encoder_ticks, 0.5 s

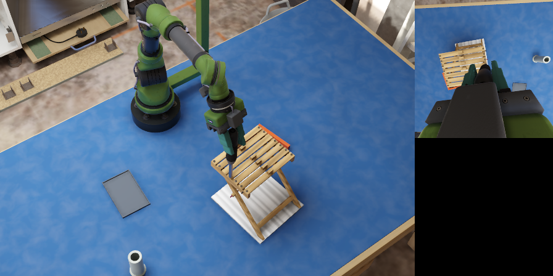R joints 19 8 16 77 -24 85 -36, 464 -21 370, 40 4 -92, 15 -99 2, 32. Camera 1139 -574 1605, -48 33 -81, 57 82 0
2259,2145,2235,2930,1780,3012,1637,32

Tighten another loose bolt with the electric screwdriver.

2253,2147,2235,2924,1766,3018,1647,0
